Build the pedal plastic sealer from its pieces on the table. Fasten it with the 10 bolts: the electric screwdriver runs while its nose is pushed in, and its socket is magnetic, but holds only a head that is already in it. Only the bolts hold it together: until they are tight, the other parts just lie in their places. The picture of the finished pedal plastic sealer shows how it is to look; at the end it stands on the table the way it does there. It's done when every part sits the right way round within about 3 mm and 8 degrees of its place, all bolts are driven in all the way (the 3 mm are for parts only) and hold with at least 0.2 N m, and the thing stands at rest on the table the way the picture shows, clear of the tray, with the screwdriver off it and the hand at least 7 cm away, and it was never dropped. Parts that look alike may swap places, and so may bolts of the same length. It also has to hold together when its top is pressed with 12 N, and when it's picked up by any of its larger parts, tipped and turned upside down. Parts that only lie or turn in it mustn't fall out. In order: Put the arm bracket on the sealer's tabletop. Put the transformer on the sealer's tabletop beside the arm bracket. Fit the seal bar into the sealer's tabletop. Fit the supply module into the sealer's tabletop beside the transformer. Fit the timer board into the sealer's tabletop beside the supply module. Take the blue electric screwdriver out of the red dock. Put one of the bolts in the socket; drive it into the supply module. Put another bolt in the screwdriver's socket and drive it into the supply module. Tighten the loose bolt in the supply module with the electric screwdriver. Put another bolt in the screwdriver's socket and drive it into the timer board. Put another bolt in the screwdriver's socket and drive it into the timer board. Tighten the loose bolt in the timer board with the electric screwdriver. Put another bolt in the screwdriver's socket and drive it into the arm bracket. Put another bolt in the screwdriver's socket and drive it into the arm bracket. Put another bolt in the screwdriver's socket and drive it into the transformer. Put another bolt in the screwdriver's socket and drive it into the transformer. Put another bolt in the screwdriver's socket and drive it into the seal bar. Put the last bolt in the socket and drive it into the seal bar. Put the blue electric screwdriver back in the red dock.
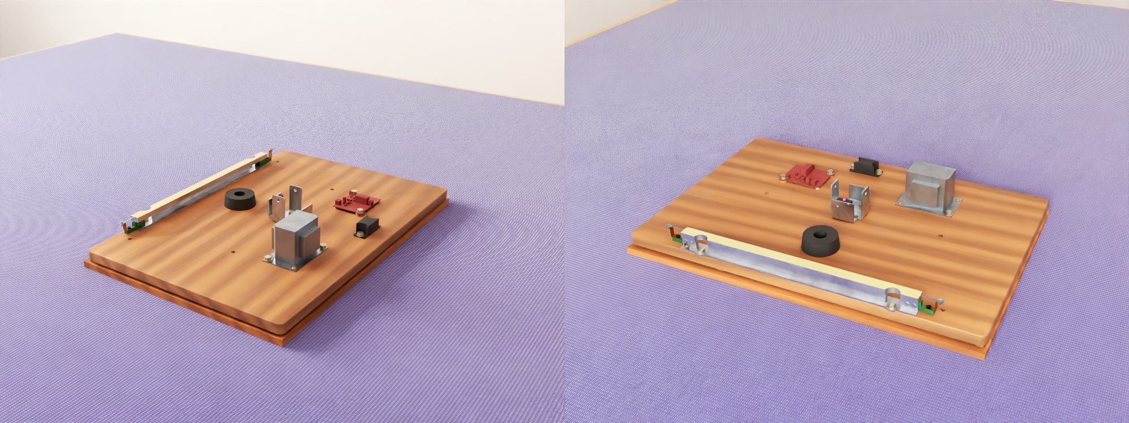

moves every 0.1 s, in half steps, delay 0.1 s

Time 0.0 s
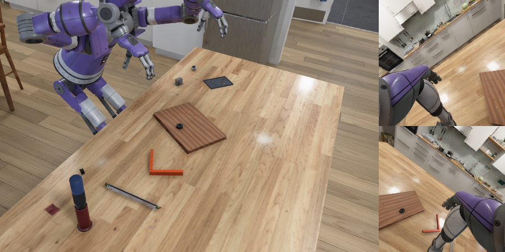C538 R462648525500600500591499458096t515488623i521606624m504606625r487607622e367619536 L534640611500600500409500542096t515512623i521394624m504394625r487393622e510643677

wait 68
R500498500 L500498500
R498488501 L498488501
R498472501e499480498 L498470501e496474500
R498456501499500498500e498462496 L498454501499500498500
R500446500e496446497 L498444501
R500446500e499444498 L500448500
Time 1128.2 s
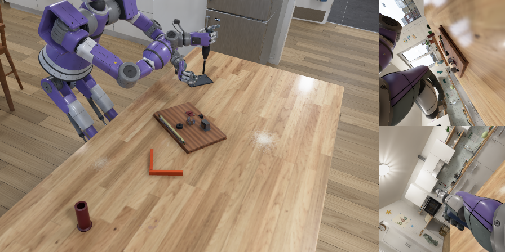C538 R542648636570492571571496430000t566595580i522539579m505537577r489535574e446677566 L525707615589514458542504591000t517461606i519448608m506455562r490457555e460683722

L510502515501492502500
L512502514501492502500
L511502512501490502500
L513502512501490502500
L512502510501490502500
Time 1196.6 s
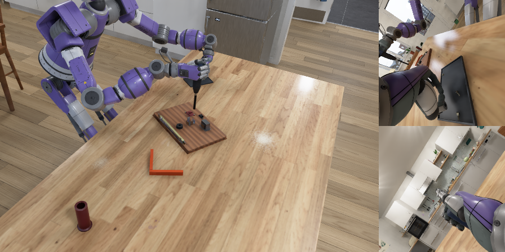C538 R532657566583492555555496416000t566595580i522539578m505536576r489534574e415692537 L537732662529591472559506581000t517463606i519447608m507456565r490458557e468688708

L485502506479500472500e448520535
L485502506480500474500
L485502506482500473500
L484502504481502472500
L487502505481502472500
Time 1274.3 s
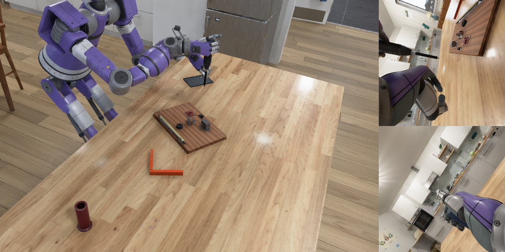C538 R545648602583493555555495417000t566595580i521538578m505536576r489534574e439677549 L539707624559580508466516593001t517465606i519441608m507456574r490460566e452711675

R511500407500516500500e479510477 L518510421480460548500e571462455
R509504408498518501500e478526491 L518512421481464546500e566458453
R507510409499518503500e476536501 L522512419482466540500e562454450
R506520407500516500500 L522516412484472535500e559452452
R505528410500516500500e473536505 L521516406488478529500e556446456
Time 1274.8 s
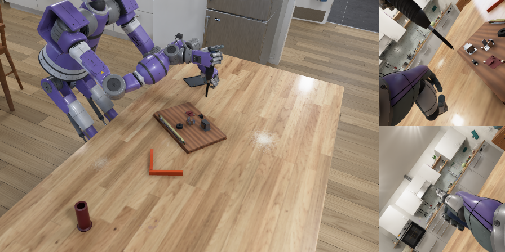C538 R547651577590492543542495410000t566595580i521538578m505536576r489534574e433683546 L543711603522597507434509574001t517465606i519441608m507456574r490460566e469700662

R505536408500516500500 L521518400489484523500e551440456
R505540412498516501500e478534514 L519520401489488519500e546438454
R504538419498514501500 L516520409490490516500
R504542433501512502500 L514518418493492513500
R503538449500510500500 L511512434494494510500
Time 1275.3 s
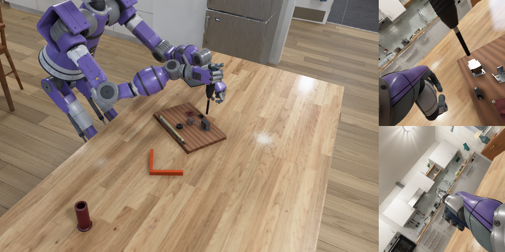C538 R549661555595492531531495405000t566595580i521538578m505536576r489534574e427690548 L547716579503600502424501565001t517465606i519441608m507456574r490460566e479685648

R501536468500508500500 L509508455494496505500
R501530484 L506504477
R501518497 L503502492498500501500
R501510502 L500500500
hold
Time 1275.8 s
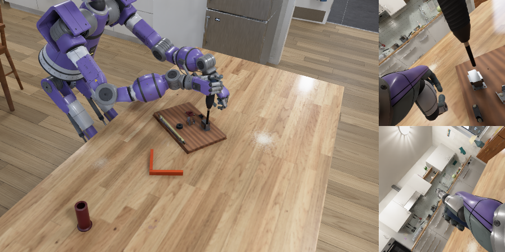C538 R549668550596492528528495404000t566595580i521538578m505536576r489534574e426693550 L548717573500600500423499564001t517465606i519441608m507456574r490460566e479680642

R500500500499500503500
Re500494491
hold
hold
hold
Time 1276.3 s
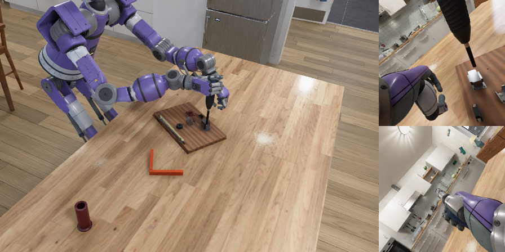C538 R549668550596492528528495404000t566595580i521538578m505536576r489534574e426693550 L548717573500600500423500564001t517465606i519441608m507456574r490460566e479681642

hold
hold
hold
hold
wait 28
R500500500501500502500
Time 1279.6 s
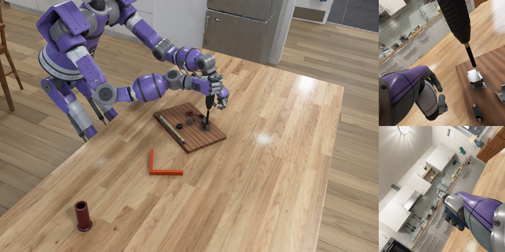C538 R549668550596492528528495404000t566595580i521538578m505536576r489534574e426693550 L548717573500600500423500564001t517465606i519441608m507456574r490460566e479681642

R499502498
R499506498
R499510498
R499516498
R499518498
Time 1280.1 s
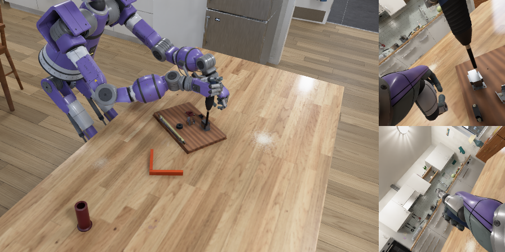C538 R549670550596492528528496404000t566595580i521538578m505536576r489534574e425694550 L548717573500600500423500564001t517465606i519441608m507456574r490460566e479681642

R498520501
R499520503e497506504
R499518503
R501510502
R501502502
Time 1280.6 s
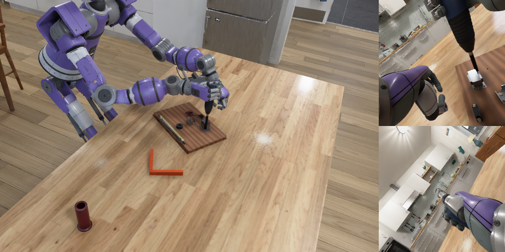C538 R549675550596492528528496404000t566595580i521538578m505536576r489534574e424695552 L548717573500600500423500564001t517465606i519441608m507456574r490460566e479681642

hold
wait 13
R503498501
R503500501
hold
hold
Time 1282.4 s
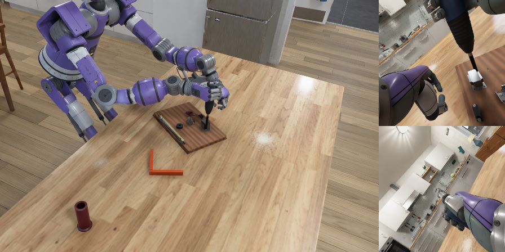C538 R549675550596492528528496404000t566595580i521538578m505536576r489534574e425695552 L548717573500600500423500564001t517465606i519441608m507456574r490460566e479681642

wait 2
R499500503
hold
R498500501
R499498498
R498498496
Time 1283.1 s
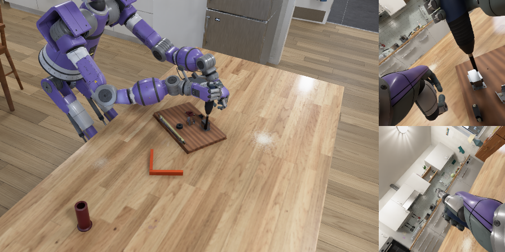C538 R549675550596492528528496404000t566595580i521538578m505536576r489534574e425696552 L548717573500600500423500564001t517465606i519441608m507456574r490460566e479681642

R501498497
R504500498
hold
hold
R501500502
hold
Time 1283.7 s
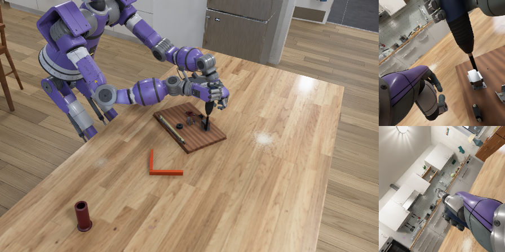C538 R549675550596492528528495404000t566595580i521538578m505536576r489534574e425695552 L548717573500600500423500564001t517465606i519441608m507456574r490460566e479681642

R499500503
R496500502
hold
R497500499
hold
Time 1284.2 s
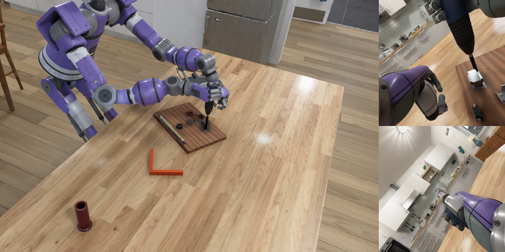C538 R549675550596492528528496404000t566595580i521538578m505536576r489534574e425696552 L548717573500600500423500564001t517465606i519441608m507456574r490460566e479681642

R498500496
R501498497
R503498496
R504498500
hold
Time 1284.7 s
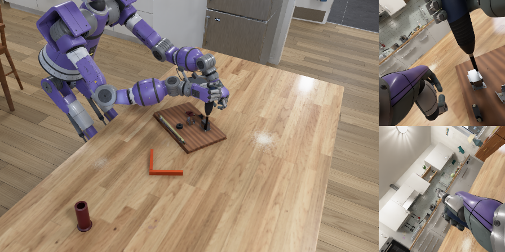C538 R549676549596492528528496404000t566595580i521538578m505536576r489534574e425696552 L548717573500600500423500564001t517465606i519441608m507456574r490460566e479681642

R502500504
hold
R499500503
R498500501
R497502499
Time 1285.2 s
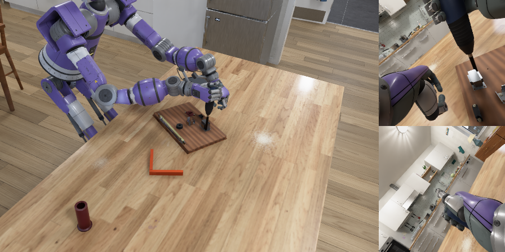C538 R549676550596493528528496404000t566595580i521538578m505536576r489534574e425696553 L548717573500600500423500564001t517465606i519441608m507456574r490460566e479681642

Rr500501495
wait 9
R500500500
hold
R503504501
R503504501e502496499
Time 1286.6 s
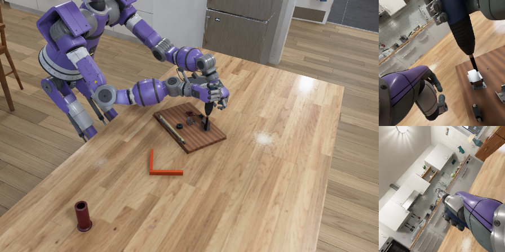C538 R549676550596492528528496404000t566595580i521538578m505536576r489534574e425696553 L548717573500600500423500564001t517465606i519441608m507456574r490460566e479681642

R503504501
R503504501
R502506504
R501506502
R501506502
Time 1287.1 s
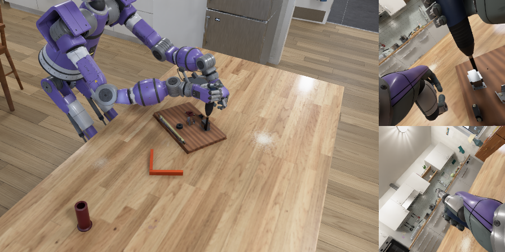C538 R550677550596493528528495404000t566595580i521538578m505536576r489534574e425696553 L548717573500600500423500564001t517465606i519441608m507456574r490460566e479680642

R500506500
R498506501
R496506500
R496504497
R497504495
R500506496
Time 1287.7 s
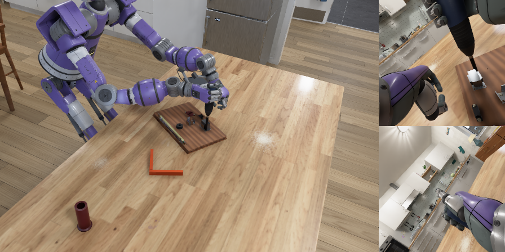C538 R549677550596493528528495404000t566595580i522538578m505536576r489534574e425696553 L548717573500600500423500564001t517465606i519441608m507456574r490460566e479680642

hold
R504506498
hold
R502506499
R501506502
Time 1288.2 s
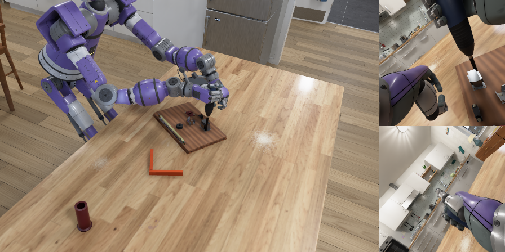C538 R550677550596494528528495404000t566595580i522538578m505536576r489534574e425695553 L548717573500600500423500564001t517465606i519441608m507456574r490460566e479680642

hold
R498506501
hold
hold
R499506498
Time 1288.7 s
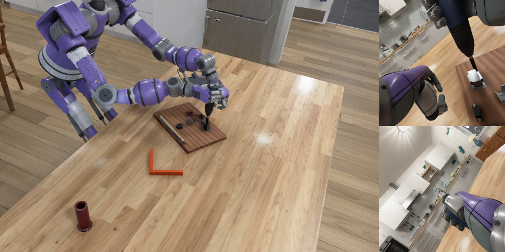C538 R550678550596494528528495404000t566595580i522538578m505536576r489534574e425696553 L548717573500600500423500564001t517465606i519441608m507456574r490460566e479680642

hold
hold
R499508498
hold
R500510500
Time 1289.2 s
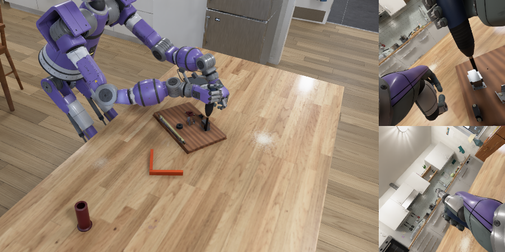C538 R550678550596494528528495404000t566595580i522538578m505536576r489534574e425696553 L548717573500600500423500564001t517465606i519441608m507456574r490460566e479680642

hold
R498510501
hold
R499508498
hold
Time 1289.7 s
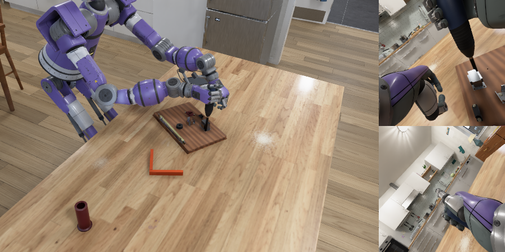C538 R550678550596494528528495404000t566595580i522538578m505536576r489534574e425696554 L548717573500600500423500564001t517465606i519441608m507456574r490460566e479680642

hold
hold
hold
hold
hold
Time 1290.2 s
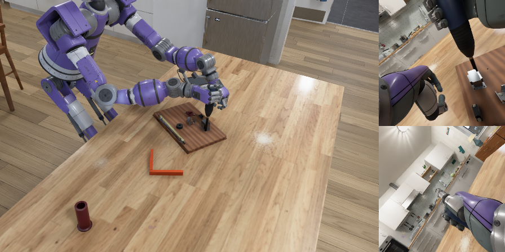C538 R550678550596494528528495404000t566595580i522538578m505536576r489534574e425696554 L548717573500600500423500564001t517465606i519441608m507456574r490460566e479680642

hold
Ri500502493m500502493r500501495
hold
hold
hold
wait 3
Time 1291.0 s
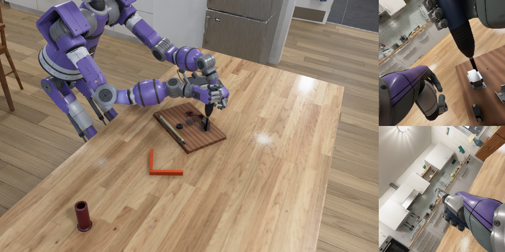C538 R550678550596494528528495404000t566595580i521538578m505535576r489534573e425696554 L548717573500600500423500564001t517465606i519441608m507456574r490460566e479680642

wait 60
L501500502
R500504500 L501500511
R500500500e498500496 L502498526
R500494500 L502494548500502500500e506520546
R497490499 L502490569500504500500
R498478501 L500488588500504500500e506526582
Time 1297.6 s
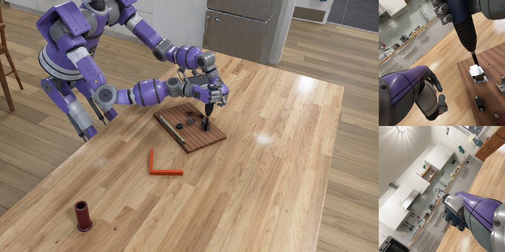C538 R550678550596493528528496404000t566595580i521538578m505535575r489534573e425696553 L548716582500600500424500565001t517465606i519441608m507456574r490460566e480684650

R500464500 L496488601500506500500
R501452502 L496488610
R497450504501498502500 L497488612501506502500
R488450511501492502500 L498488606501506502500
R476454519498486501500e486494473 L497488605501506502500
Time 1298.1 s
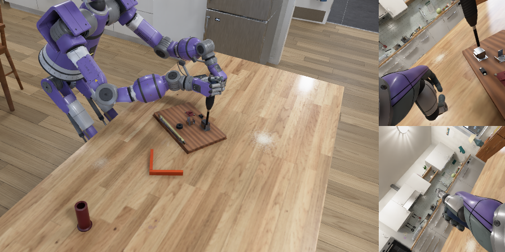C538 R549666551595492530530496405000t566595580i521538578m505535575r489533573e426693549 L548713609501600500427500568001t517465606i519441608m507456574r490460566e479690673

R463462528498480501500 L498494606
R453468535500474500500 L498498606498504501500
R451474541501472502500 L496508603497506499500
R455476539499474503500e468480447 L497514600499506498500
R465478532498478501500 L497524605499504498500
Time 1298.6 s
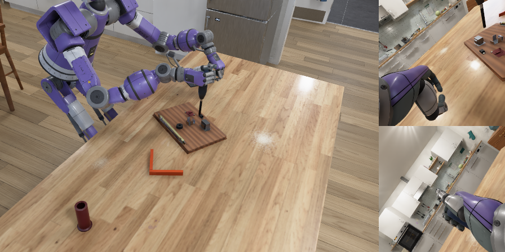C538 R537659561587492549549496413000t566595580i521538578m505535575r489533573e418691539 L547713636501600499430502571001t517465606i519441608m507456574r490460566e474691693

R476484519498484501500 L497528605497504499500
R487492509 L497530607497504499500
L496530606497506499500
L497528605496506497500
L500526601
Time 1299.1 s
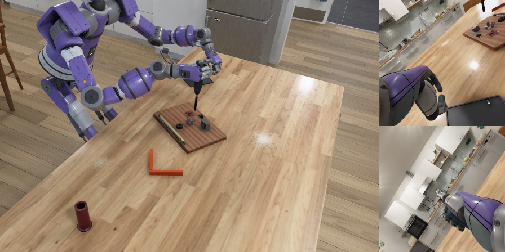C538 R534657564583493555555496416000t566595580i521538578m505535575r489533573e415690535 L547721663503600496433505574001t517465606i519441608m507456574r490460566e464691710

L501522589499504498500
L500520579499504498500
L501516558
L499510538
L500504518500500500500
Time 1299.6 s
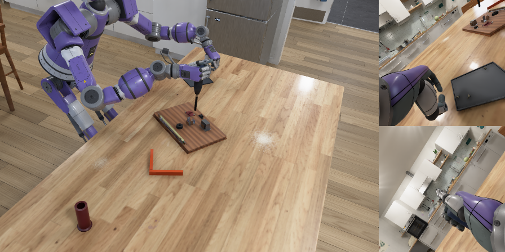C538 R534657563583493555555496416000t566595580i521538578m505535575r489533573e415689535 L547725681504600495435507576001t517465606i519441608m507456574r490460566e460688717

L499502507
hold
L500500500
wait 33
Lt500498498i499503504
Lt501494491i499507512
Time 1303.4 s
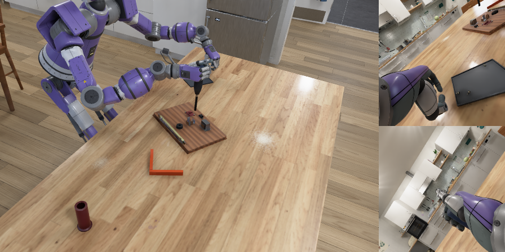C538 R534657563583493555555496416000t566595580i521538578m505535575r489533573e415690535 L547725681504600495435507576001t517465606i519441608m507456574r490460566e460688717

Lt502492485i499510515
Lt503493479i499507511
Lt502496486i500506504
Lt501498491i500504500
Lt501500495i501504499
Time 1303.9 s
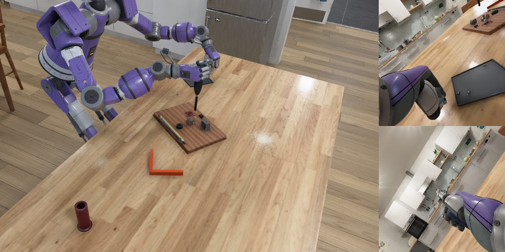C538 R534657563583493555555496416000t566595580i521538578m505535575r489533573e415690535 L547725681504600495435507576000t520456584i517450625m507456574r490460566e460688717

Li500501500
hold
hold
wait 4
L499498498
L495496489506500504500
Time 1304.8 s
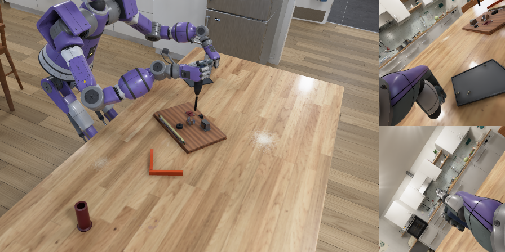C538 R534657563583493555555496416000t566595580i521538578m505535575r489533573e415690535 L547725681504600495435507576000t521456580i517453624m507456574r490460566e460688717

L493496481511500508500
L494510485509500509500
L498528492
L499530498
L498520501
